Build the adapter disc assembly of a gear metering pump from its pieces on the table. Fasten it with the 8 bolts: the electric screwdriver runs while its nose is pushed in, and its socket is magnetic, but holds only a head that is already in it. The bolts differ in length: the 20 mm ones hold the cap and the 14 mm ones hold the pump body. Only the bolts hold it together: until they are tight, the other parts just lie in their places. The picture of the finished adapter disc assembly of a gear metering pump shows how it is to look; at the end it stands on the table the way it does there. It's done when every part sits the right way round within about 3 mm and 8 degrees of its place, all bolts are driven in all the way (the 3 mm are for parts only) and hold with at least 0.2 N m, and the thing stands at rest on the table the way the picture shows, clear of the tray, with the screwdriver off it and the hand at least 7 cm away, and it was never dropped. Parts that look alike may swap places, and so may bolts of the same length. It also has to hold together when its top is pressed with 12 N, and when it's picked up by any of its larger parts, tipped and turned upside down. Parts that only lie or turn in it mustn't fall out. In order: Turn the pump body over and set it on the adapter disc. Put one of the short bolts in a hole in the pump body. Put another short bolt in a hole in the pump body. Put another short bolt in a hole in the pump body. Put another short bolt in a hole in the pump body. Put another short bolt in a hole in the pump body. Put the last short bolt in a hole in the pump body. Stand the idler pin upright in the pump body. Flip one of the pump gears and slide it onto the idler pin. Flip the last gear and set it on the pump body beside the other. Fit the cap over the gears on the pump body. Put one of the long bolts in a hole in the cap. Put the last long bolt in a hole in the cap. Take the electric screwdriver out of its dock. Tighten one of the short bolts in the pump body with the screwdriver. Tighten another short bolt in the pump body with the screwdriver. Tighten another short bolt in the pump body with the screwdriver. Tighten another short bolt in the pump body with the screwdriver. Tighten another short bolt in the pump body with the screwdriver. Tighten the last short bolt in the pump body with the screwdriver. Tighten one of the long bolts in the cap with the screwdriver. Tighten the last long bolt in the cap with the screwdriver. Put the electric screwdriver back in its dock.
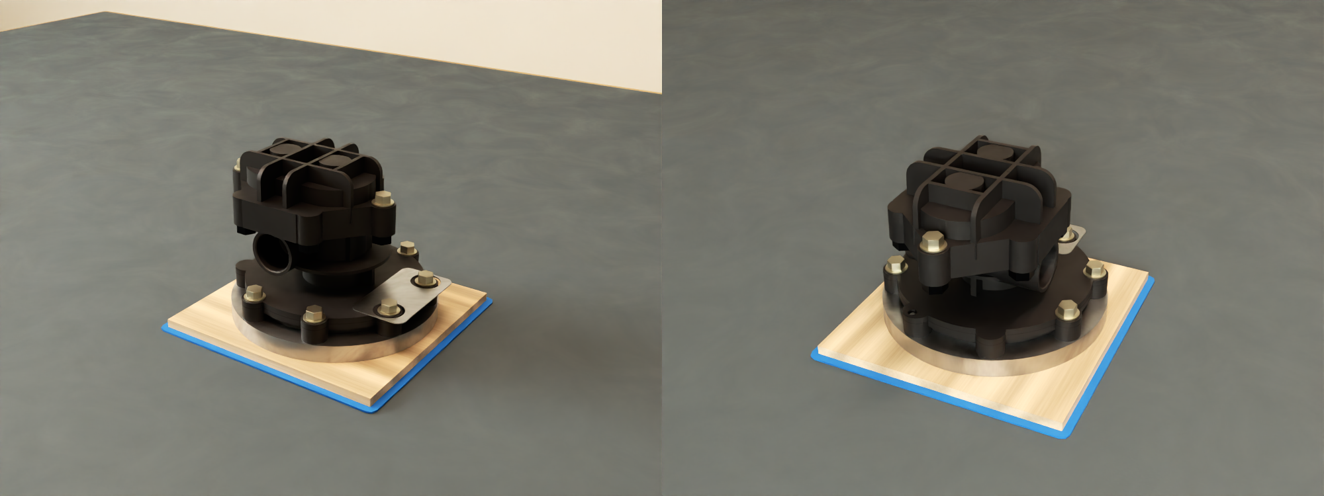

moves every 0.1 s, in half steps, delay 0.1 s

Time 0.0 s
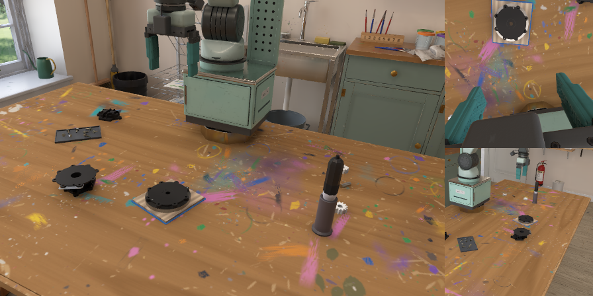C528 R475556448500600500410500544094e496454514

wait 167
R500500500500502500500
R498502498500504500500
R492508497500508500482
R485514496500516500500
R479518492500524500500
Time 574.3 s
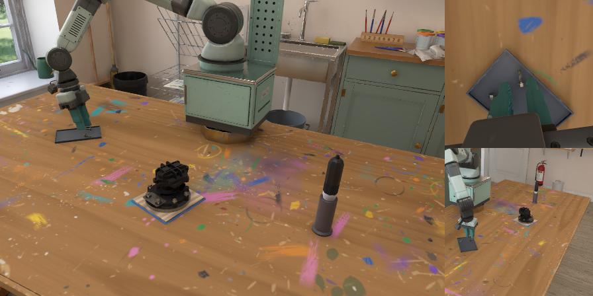C528 R389627520523597493472499404021e420509556

R502502498497500488500
R504502498494500481500
R504502498491500475500
R504502498491500471500
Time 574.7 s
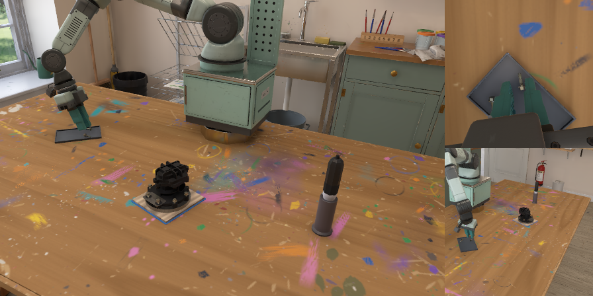C528 R390627520534594490472500404017e419513557

R506502497490500467500
R506502497490498467500
R506504497491498469500
R504506498493500475500
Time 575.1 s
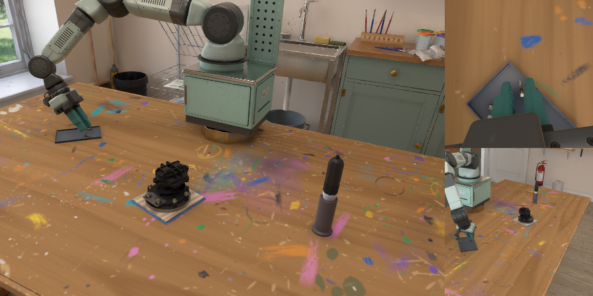C528 R391627519555582484473499404017e416527558

R502512498496500480500
R502516498497500488500
R502516498497500494500
R500514500
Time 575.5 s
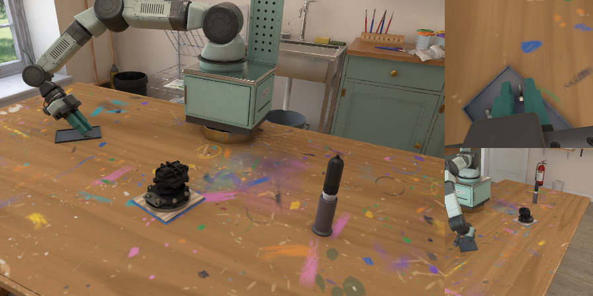C528 R392630519565573481472499404017e414538555

R500512500
R498506500
hold
R500502500
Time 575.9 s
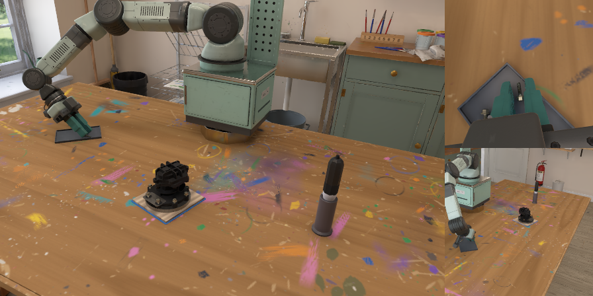C528 R391632519566573481472499404017e414541555

R500502500500500500483
R500500500
hold
hold
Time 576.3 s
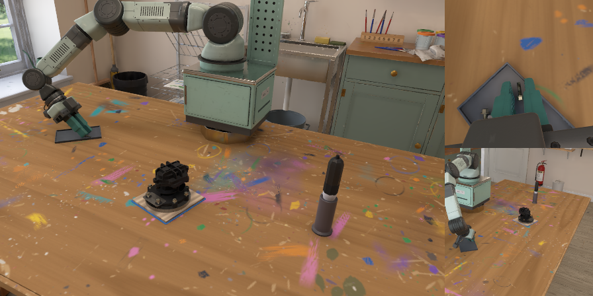C528 R391632519566573481472499404011e414541555

hold
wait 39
R500496500
R502492498
R509486493500500504500
